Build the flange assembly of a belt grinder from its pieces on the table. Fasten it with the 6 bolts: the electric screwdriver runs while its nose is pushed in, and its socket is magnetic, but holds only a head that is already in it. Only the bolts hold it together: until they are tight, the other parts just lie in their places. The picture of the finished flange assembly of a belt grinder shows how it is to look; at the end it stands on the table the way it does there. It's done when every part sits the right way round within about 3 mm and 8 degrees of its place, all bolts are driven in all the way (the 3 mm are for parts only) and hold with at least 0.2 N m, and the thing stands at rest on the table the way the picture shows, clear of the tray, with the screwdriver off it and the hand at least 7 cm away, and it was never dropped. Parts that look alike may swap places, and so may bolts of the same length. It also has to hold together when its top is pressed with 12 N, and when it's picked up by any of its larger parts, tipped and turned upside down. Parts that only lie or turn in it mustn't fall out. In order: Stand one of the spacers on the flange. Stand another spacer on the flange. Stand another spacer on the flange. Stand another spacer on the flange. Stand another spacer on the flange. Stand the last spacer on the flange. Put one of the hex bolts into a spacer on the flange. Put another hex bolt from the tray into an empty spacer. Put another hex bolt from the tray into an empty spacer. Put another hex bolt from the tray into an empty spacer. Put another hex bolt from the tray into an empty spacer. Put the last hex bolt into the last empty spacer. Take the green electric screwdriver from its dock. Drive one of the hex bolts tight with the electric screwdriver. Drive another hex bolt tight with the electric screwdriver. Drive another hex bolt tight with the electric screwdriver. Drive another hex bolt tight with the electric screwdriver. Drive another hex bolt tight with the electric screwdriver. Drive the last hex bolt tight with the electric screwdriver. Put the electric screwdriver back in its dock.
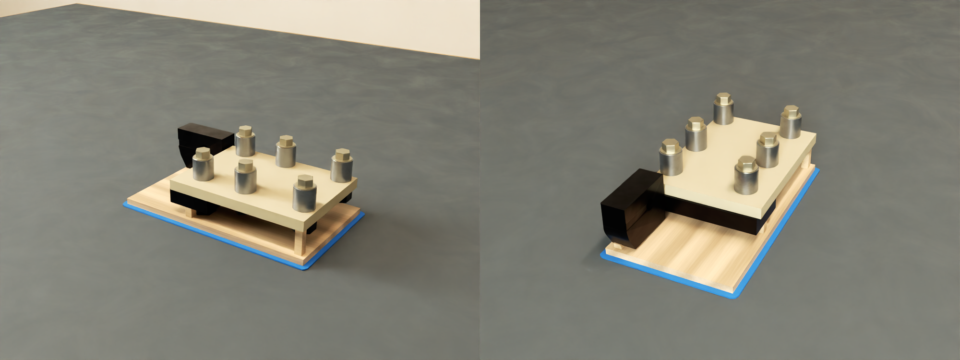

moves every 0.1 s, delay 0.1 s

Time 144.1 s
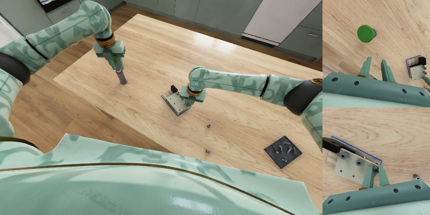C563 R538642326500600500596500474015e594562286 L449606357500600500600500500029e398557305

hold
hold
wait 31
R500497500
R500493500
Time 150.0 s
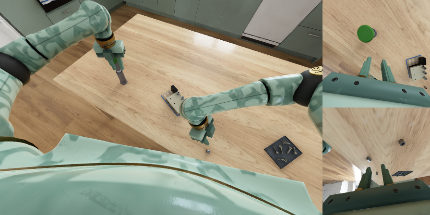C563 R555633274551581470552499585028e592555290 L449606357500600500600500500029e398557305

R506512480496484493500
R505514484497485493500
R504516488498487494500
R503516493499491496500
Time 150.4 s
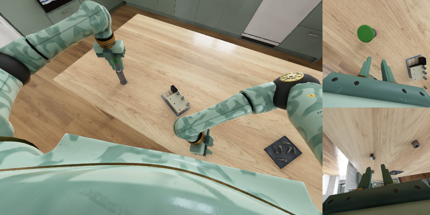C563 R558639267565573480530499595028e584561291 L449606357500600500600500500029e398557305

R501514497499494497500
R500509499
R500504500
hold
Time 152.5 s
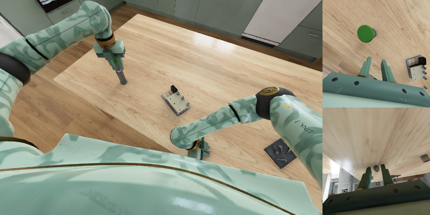C563 R558649265569570484523499597028e579571288 L449606357500600500600500500029e398557305

R500500500500500501472
hold
hold
hold
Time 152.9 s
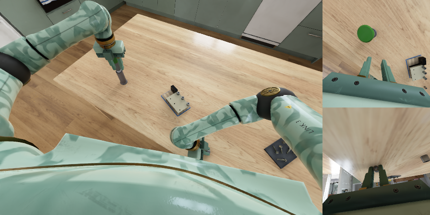C563 R558649265569571484523500597015e579571288 L449606357500600500600500500029e398557305

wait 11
R500498500
R500495500
R499490502500500501500
R496485506501499505500
R493484511502499509500
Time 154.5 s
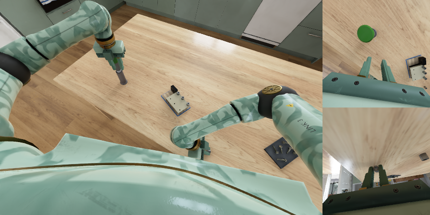C563 R558647266568572484523500597015e580569289 L449606357500600500600500500029e398557305

R488485517503498513500
R484488522503498515500
R483490525503498517500
R483492527503497518500
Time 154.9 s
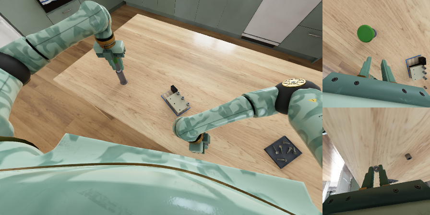C563 R552641273554583488521500598015e587564289 L449606357500600500600500500029e398557305

R484494527504497517500e524506486
R484495527504498517500
R484494528503498518500
R485494529503497518500
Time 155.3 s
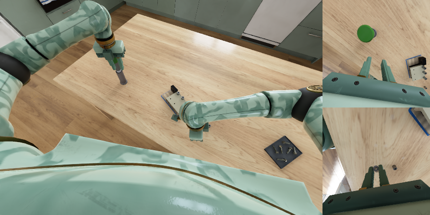C563 R545638285531595494517501599015e597565283 L449606357500600500600500500029e398557305

R485496528503497518500
R484497527503498518500
R482498527503498518500
R481498527503497518500
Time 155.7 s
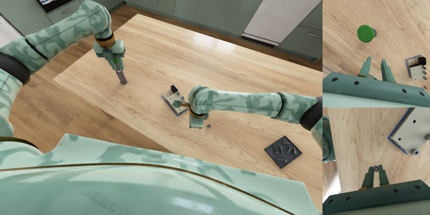C563 R538635298504600499513501599015e604568277 L449606357500600500600500500029e398557305

R482498527502497518500
R482499528502498518500
R482499528502498519500
R482499528502498519500
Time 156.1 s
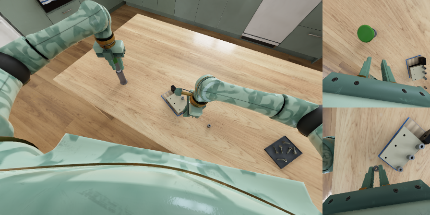C563 R530635310478598501508501600015e604572274 L449606357500600500600500500029e398557305

R482499528502498518500
R482500527501498518500
R483501527501498518500
R484502527501498518500
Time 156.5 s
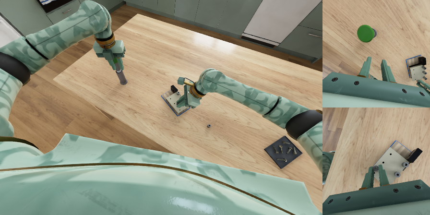C563 R522634323452588501504501600015e601577273 L449606357500600500600500500029e398557305

R484503524501498517500
R485505519501498514500
R490509513500499510500
R494510507500500505500
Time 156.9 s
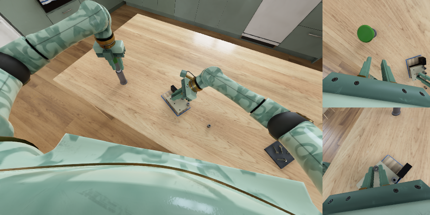C563 R516635334433574500500500600015e593582274 L449606357500600500600500500029e398557305

R497508503500500502500
R499505500
hold
hold
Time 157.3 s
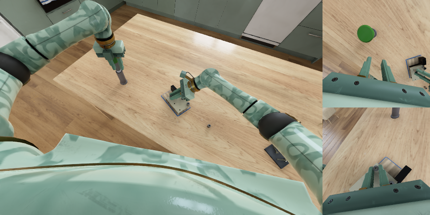C563 R514639336429570500500500600015e589584275 L449606357500600500600500500029e398557305

R500500499
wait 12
R500501499
R499502499
R499503500
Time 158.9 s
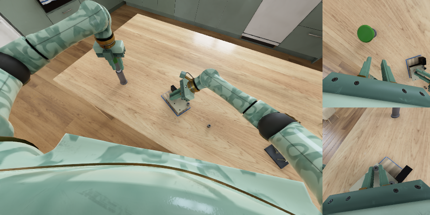C563 R514639336429571500500501600015e589585274 L449606357500600500600500500029e398557305

R500502500
hold
R500500500500500500514
hold
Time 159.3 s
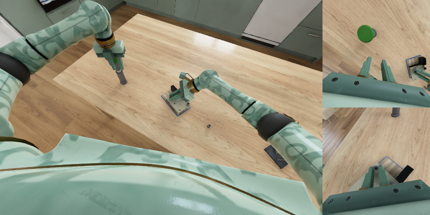C563 R514640336429571500500501600015e588585274 L449606357500600500600500500029e398557305

hold
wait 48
R500499499
R501495499
R502491498
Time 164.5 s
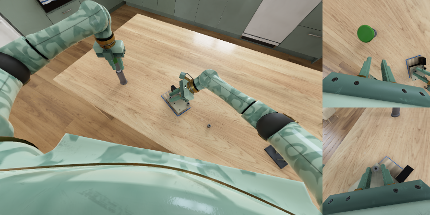C563 R514640336429571499500501600029e588585275 L449606357500600500600500500029e398557305

R506485494500499500500
R511480489500498500500
R521480483500497500500
R529484479500495500500
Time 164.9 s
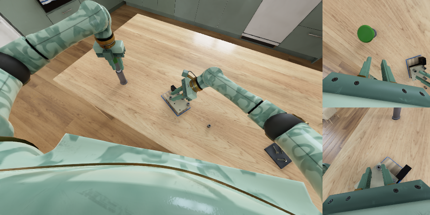C563 R517634333429571499499500600029e593583273 L449606357500600500600500500029e398557305

R533490476500495501500
R535495475500495501500
R536497473500494500500
R537499473499494500500
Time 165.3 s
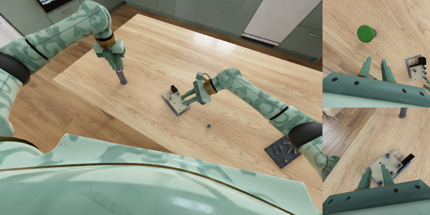C563 R531629324429571495492500600029e607580265 L449606357500600500600500500029e398557305

R537502472499495500500
R537504471500495500500
R535508471500494500500
R534511472499494500500
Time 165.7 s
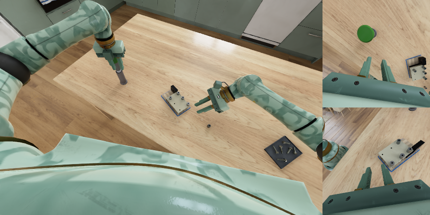C563 R547630311430571490485500599029e618577253 L449606357500600500600500500029e398557305

R531517474499495500500
R526523478500496501500
R519525484500496500500
R512524490500497500500
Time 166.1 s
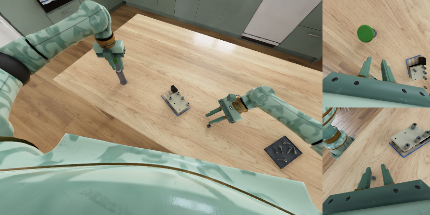C563 R560638300431571484478500597029e623577244 L449606357500600500600500500029e398557305

R506517495
R502509498
R501503499500499499500
hold
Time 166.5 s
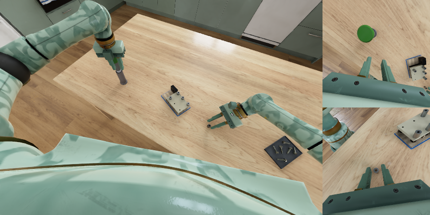C563 R564645298431570482475500597029e621579243 L449606357500600500600500500029e398557305

hold
hold
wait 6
R500500500
R500502499
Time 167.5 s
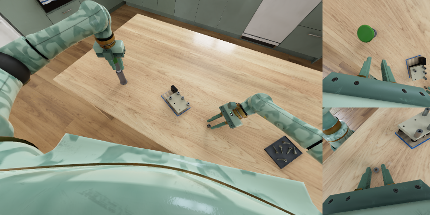C563 R564645298432571482474500597029e621579243 L449606357500600500600500500029e398557305

R501504499
R502505499
R502506499499501500500
R501506499
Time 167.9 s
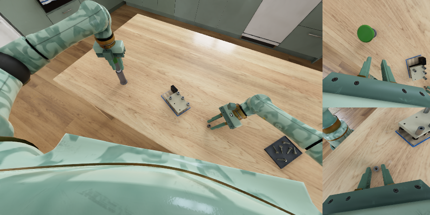C563 R565647297432571482474500597029e621580243 L449606357500600500600500500029e398557305

R500504499
hold
hold
R500500500501500500471
hold
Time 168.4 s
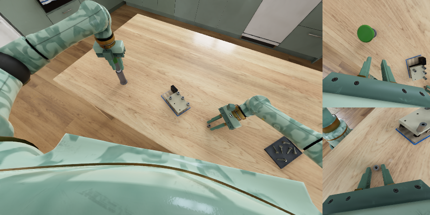C563 R565649297432571482475501597029e620581243 L449606357500600500600500500029e398557305

R500500499500500500500
hold
R500499500
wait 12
R500498499
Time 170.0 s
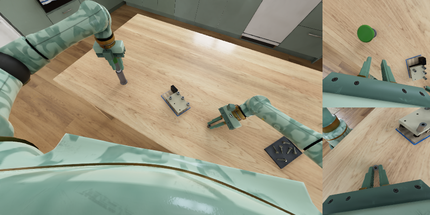C563 R565649297432571482475500597015e620581243 L449606357500600500600500500029e398557305

R500495499500500499500
R500492499501499496500
R500490499502498493500e507489501
R500492499503498489500
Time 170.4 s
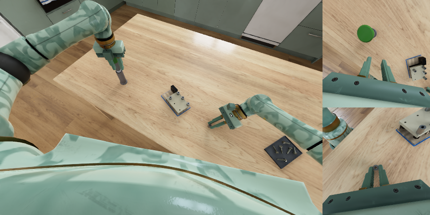C563 R565647297435574482474500597015e621579243 L449606357500600500600500500029e398557305

R499496500504497486500
R500499500505497484500
R500499500506497482500
R500499499506497482500
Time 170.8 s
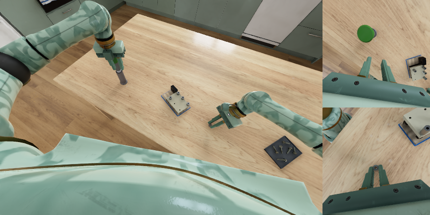C563 R565645297454587485470500595015e623575244 L449606357500600500600500500029e398557305

R500499499506497483500
R499499500506497483500
R499499500506497482500
R500500500506497483500
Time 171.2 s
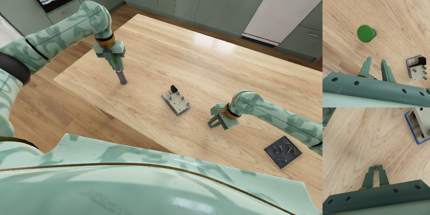C563 R565645297479598493466500594015e623574247 L449606357500600500600500500029e398557305

R501500499506497483500
R501499499507497483500
R500499500507497483500
R500499500507497483500
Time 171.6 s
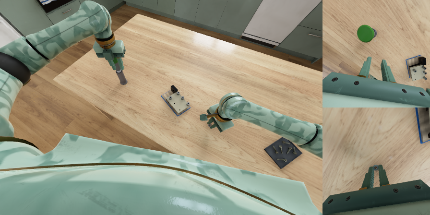C563 R565645297505600503462500592015e620576252 L449606357500600500600500500029e398557305

R500499500508497483500
R500500499508497483500
R500500499508497483500
R500500499508496483500
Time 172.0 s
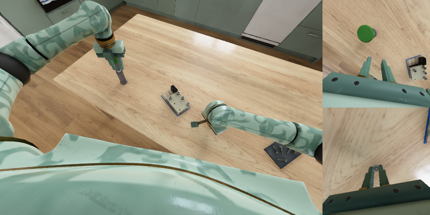C563 R565645297530594515457499591015e614579257 L449606357500600500600500500029e398557305

R500500499508497483500
R500500499508497483500
R500500499508497484500
R499502499507498486500
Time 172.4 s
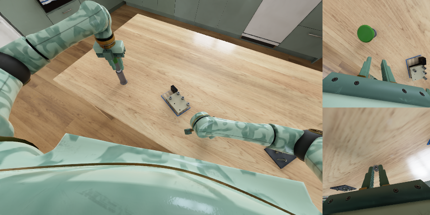C563 R565645297551581528453499588015e606584261 L449606357500600500600500500029e398557305

R499505500506498489500
R499506500504498493500
R500505499
R500504499
